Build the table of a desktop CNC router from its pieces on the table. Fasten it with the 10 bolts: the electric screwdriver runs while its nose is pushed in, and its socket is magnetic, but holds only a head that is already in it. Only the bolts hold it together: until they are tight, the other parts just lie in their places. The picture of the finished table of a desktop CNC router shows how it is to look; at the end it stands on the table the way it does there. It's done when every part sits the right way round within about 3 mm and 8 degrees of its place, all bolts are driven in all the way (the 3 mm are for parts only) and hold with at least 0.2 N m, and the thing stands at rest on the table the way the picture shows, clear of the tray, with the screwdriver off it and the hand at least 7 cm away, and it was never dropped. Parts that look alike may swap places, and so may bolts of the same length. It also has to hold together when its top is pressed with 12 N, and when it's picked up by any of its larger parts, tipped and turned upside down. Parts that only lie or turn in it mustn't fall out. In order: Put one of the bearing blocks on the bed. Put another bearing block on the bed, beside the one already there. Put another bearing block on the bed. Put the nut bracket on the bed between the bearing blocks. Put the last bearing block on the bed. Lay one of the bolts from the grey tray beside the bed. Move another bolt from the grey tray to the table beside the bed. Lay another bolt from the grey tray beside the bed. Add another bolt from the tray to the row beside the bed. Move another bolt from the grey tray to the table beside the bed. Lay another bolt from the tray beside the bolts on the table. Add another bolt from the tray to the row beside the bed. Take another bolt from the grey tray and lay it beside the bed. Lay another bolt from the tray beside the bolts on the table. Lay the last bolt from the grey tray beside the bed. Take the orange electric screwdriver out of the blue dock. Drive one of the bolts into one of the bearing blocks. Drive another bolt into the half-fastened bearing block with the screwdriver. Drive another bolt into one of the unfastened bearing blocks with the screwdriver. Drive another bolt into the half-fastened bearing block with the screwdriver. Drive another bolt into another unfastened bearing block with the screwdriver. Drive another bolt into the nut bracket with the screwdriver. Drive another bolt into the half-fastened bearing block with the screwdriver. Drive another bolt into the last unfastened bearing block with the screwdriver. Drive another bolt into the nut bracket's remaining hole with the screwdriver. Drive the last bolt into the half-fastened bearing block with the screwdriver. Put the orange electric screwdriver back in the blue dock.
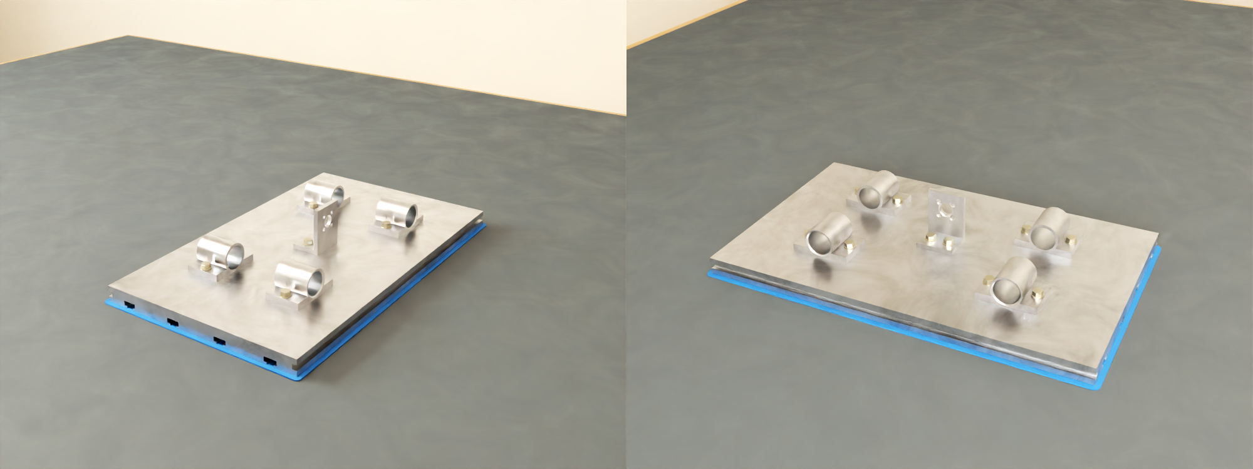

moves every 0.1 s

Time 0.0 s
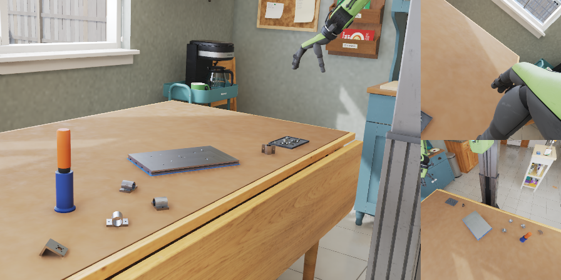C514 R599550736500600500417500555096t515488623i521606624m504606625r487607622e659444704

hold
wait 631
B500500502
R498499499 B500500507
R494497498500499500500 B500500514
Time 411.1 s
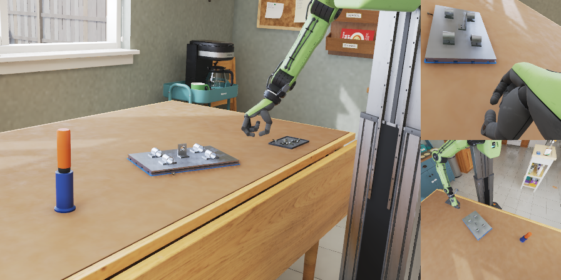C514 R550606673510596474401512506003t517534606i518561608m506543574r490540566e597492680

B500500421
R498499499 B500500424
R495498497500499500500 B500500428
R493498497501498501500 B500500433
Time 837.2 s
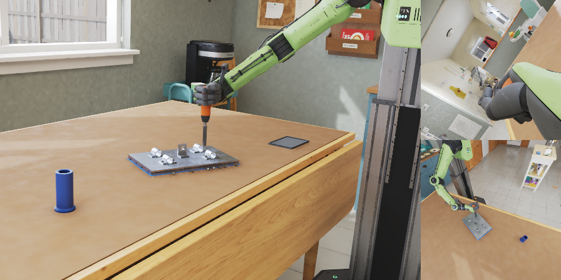C514 R508560610541497409409502459000t535564602i520538568m505537567r490534561e565530699

R498493492501501505500m501509490
R497498487502504507500
R497501483502505509500
R497502480503507511500
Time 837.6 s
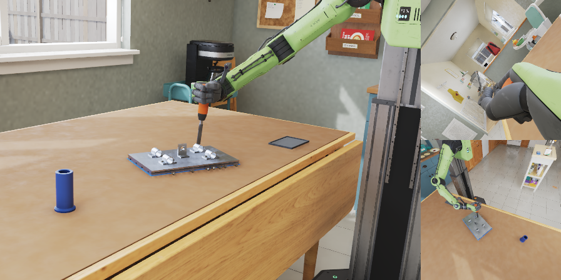C514 R507559604536503407407492464000t535564602i520538568m506537567r490534561e565531697

R497504477505509513500
R498507473506510513500i502508489
R499510470507511512500
R501515469509511511500
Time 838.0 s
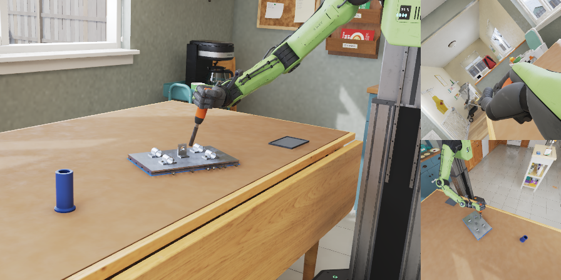C514 R506564592519515403405477478000t535564602i520538568m506537567r490534561e569538691

R502519469511512510500
R504522470513511509500
R506524470514510507500
R508526470516509506500
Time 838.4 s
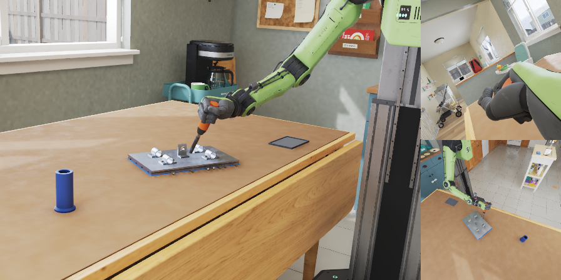C514 R508574579500534406406468488000t535564602i520538568m506537567r490534561e576548681

R510527471517508504500m499509490
R512526472518506503500i501509489
R514525474519504503500
R513522475520502502500
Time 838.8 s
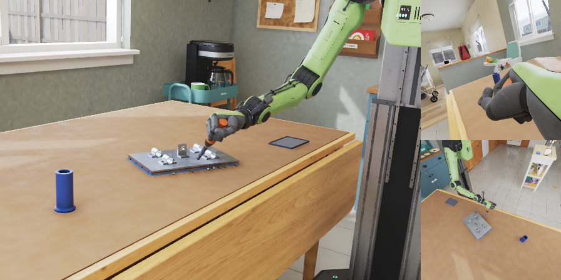C514 R512585569491554416407466488000t535564602i520538568m505537567r490534561e584555668

R511520477520501502500
R509516479519499502500
R507514482518497503500
R505510484516497503500r500508494
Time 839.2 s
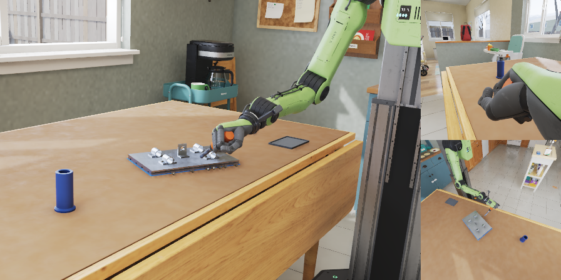C514 R516595560489575435409467476000t535564602i520538568m505537567r490534561e588558656

R504507486515496502500m501509489
R502505488514496502500
R500503491512496502500
R499500493510497502500
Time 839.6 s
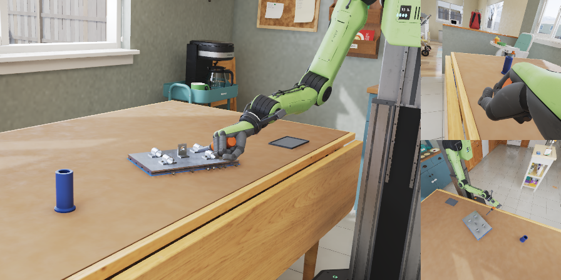C514 R516597556489586450411469465000t535564602i520538568m506537567r491534561e587557648

R500499495508497502500i501509489
R500499496506498502500
Rr499508493
Rm500509490
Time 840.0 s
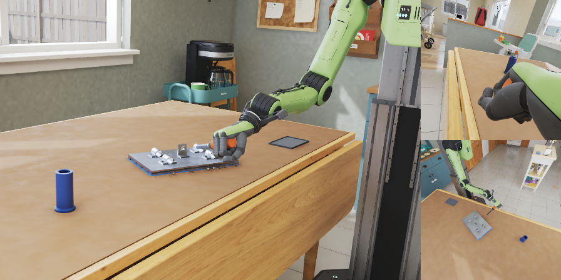C514 R517598555489589455413470461000t535564602i520538568m506537567r491534561e587557645

hold
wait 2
R499500501e499504501
R499506501e499510501
R500515501e500517500
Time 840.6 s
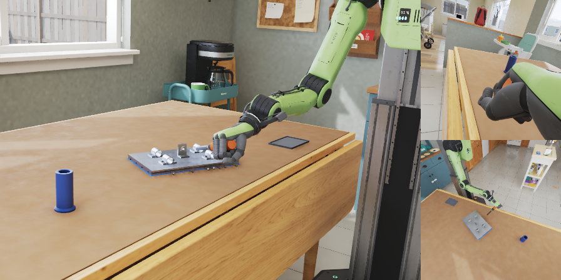C514 R516600555489588455413469461000t535564602i520538568m506537567r491534561e587559645

R500522500e500523500
R500526500e500527500
R500526500m499509490e500529500
R500522500e499527501
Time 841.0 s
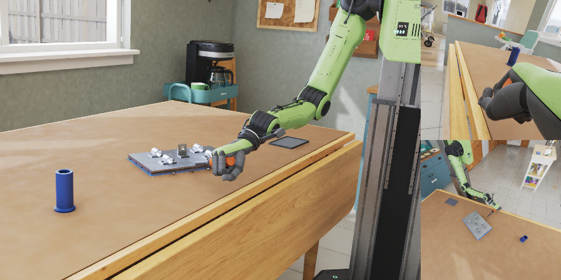C514 R516611555489588455413470461000t535564602i520538568m505537567r491534561e587568645

R500516500e499523501
R500508501
Rm500509490
hold
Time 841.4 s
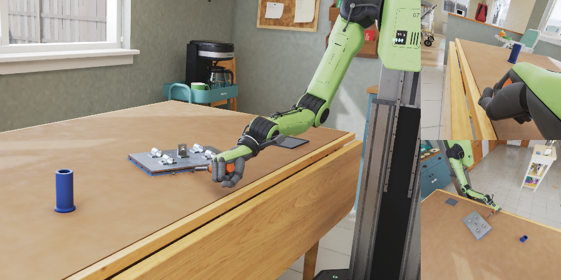C514 R516614555489588455413469461000t535564602i520538568m505537567r490534561e587574646

hold
hold
R499499500
hold
Rm501509490
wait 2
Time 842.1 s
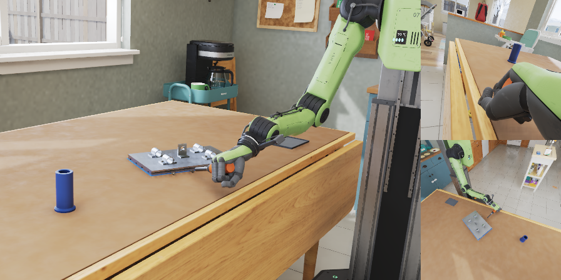C514 R516614555489588455413470461000t535564602i520538568m506537567r490534561e587574645

hold
hold
hold
Rm500509490
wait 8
R501499501500500501500
R502498503497498504500
R503497505494497506500
R503496506493497507500
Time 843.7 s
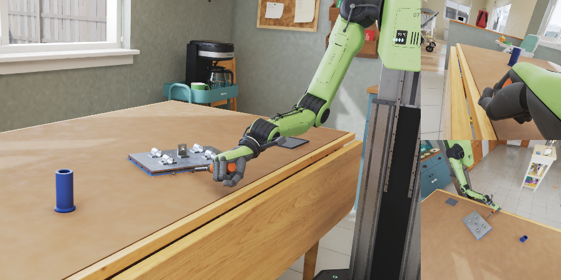C514 R517614555486586450415464461000t535564602i520538568m506537567r490534561e588575648

R503496505493497507500
R503498504495497506500
R502499503496498504500m499509490
R501500502
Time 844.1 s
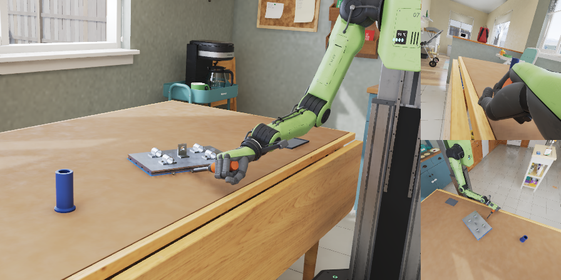C514 R518613557482580443420454461000t535564602i520538568m506537567r490534561e590576653

R500501501
R499502501m500509490
R499501501
R499500502
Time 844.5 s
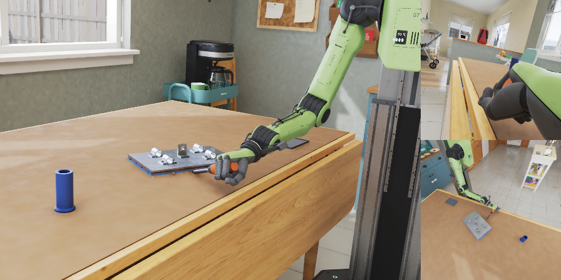C514 R518614557482579441420453462000t535564602i520538568m505537567r490534561e590576653

R499500503
hold
R499500501
hold
hold
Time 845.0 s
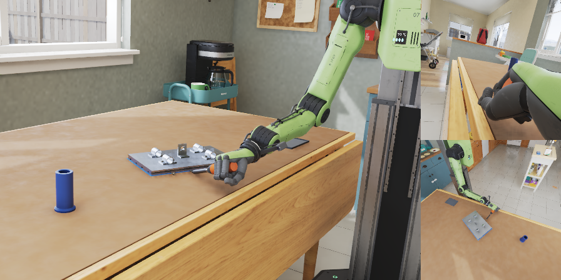C514 R517614558482579442420453462000t535564602i520538568m505537567r490534561e589576653

hold
Rm501509490
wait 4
Rm500509490
hold
hold
hold
R499499503
R496500508501501501500
R494500509
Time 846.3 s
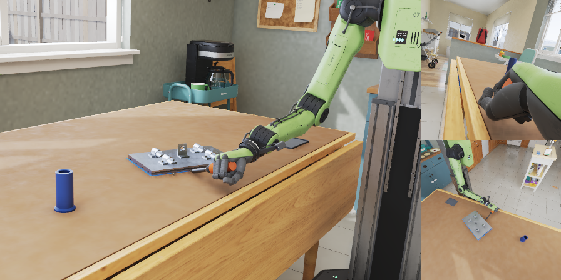C514 R516614559481579442420453462000t535564602i520538568m506537567r490534561e589575654

hold
R498501501502501499500
R496504498506503495500
R494507496508504493500
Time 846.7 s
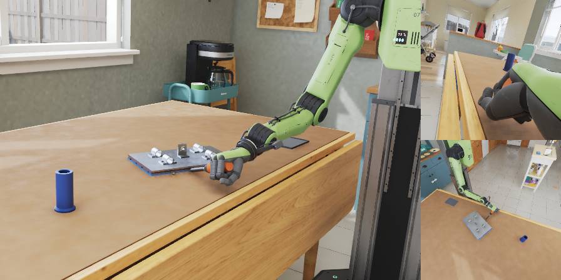C514 R514615560483583447417458462000t535564602i520538568m506537567r491534561e587575654

R493508496509504492500
R495506498508504494500
R499503500504502497500
R503499501499500501500m499509490
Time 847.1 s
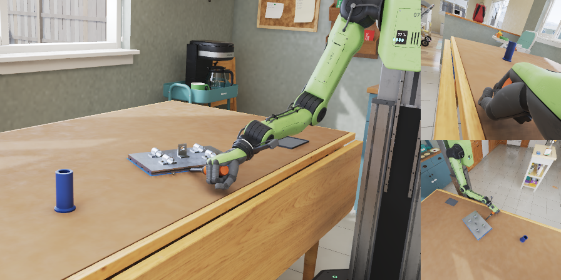C514 R513618559486588455414467462000t535564602i520538568m506537567r491534561e585574648

R506495503494498505500
R508492504491496507500i501509490
R508492505491496508500m500509490
R507493504492496507500
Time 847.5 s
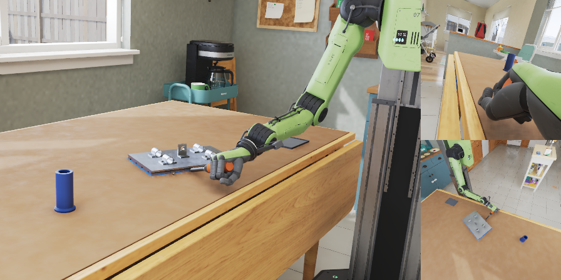C514 R515615561481581444419455462000t535564602i520538568m505537567r490534561e588575654

R505496503494497505500
R503498502497498503500
hold
R502500501500500500500
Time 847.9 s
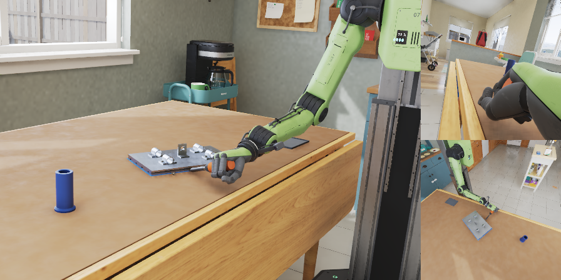C514 R515614561480578441421451462000t535564602i520538568m505537567r491534561e588575656

R501501500501501499500
R501501499
R504501498501500499500i501508489
R506499497
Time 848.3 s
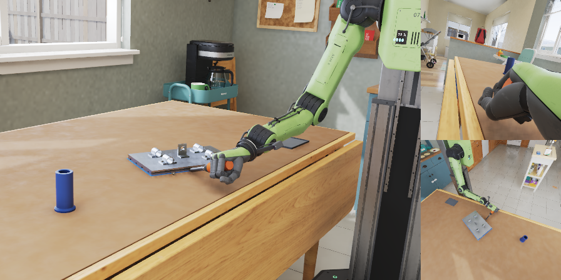C514 R514614560481579442420453463000t535564602i520538568m505537567r491534561e588575655

R508497495
R510495493
R510493493500499500500m501509490
R509492495500499500500r500508493
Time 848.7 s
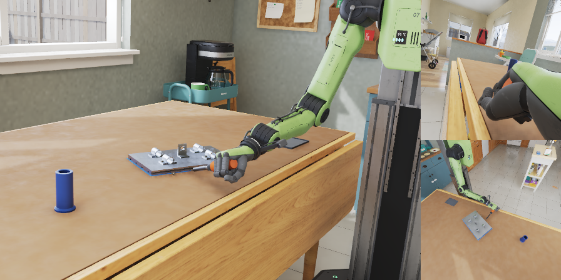C514 R518612558481579441420453462000t535564602i520538568m506537567r491534561e589576654

R509491498
R509491501501499500500
R509490502
R506492502m500509490
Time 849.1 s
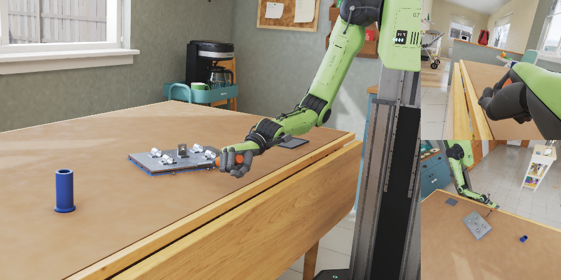C514 R521609558482579441420453461000t535564602i520538568m506537567r491534561e591576656

R503496501
hold
hold
Rr499508493
hold
hold
Ri502508489
hold
hold
hold
hold
hold
Rm499509490
hold
Ri501509489
Rm500509490
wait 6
Rr499508494
hold
hold
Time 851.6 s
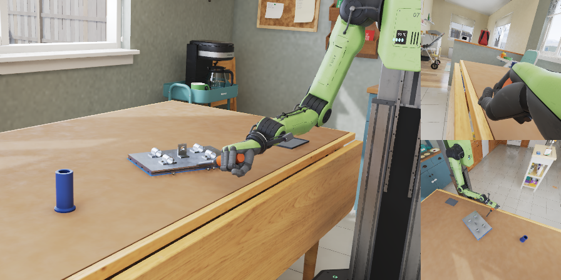C514 R522608558482579441421453461000t535564602i520538568m506537567r490534561e591576656

Rm501509490
hold
hold
Rr500508493
Ri501508489
Rm500509490
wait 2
R500498500
R500494500
R500487500e500489500
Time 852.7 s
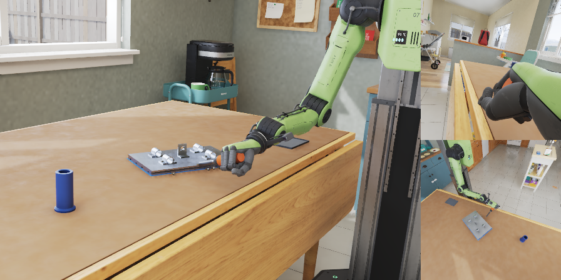C514 R522607558482579441421453461000t535564602i520538568m506537567r491534561e591576657

R500480501e500478500
R500474501e500471499
R500471500e500468499
R500468500e500465499
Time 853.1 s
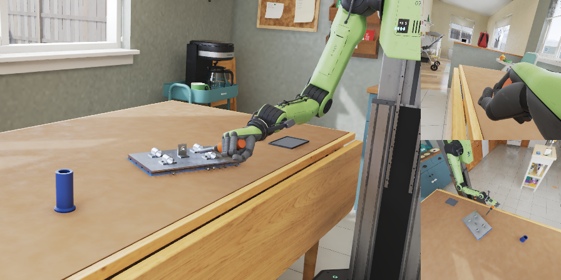C514 R522597558482579441420453461000t535564602i520538568m506537567r491534561e591567657

R500468500e501462499
R501470501m499509490r499508493e501461498
R501476501e502462498
R500482500e502467497
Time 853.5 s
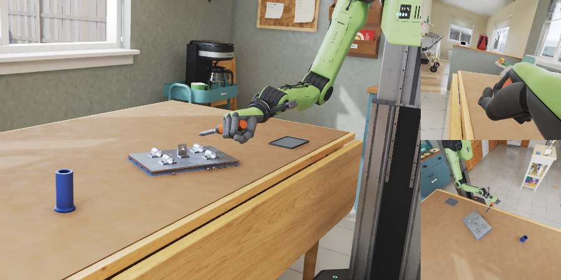C514 R522584558482579442420453461000t535564602i520538568m505537567r490534561e591557657

R500490500m500509490e502475497
R500496500
hold
hold
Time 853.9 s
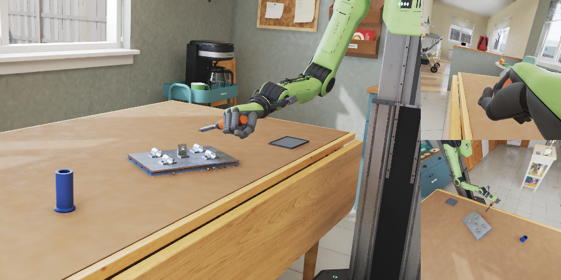C514 R522582558482579441420453461000t535564602i520538568m505537567r490534561e591551657

hold
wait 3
Rm501509490
R502504503503500500500
R504510507505500499500
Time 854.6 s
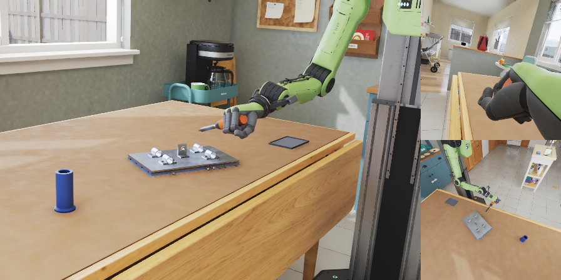C514 R522583559482580442421454460000t535564602i520538568m506537567r490534561e592551657

R503510516503502497500
R500505524498503496500
R497498528493504495500m500509490
R496492527489503495500
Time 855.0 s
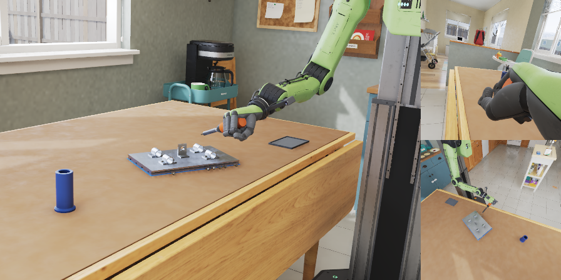C514 R522585568485579441416458465000t535564602i520538568m506537567r490534561e591550665

R496486524486502495500
R497482521484501495500
R499480519484499494500
R501480518484498493500
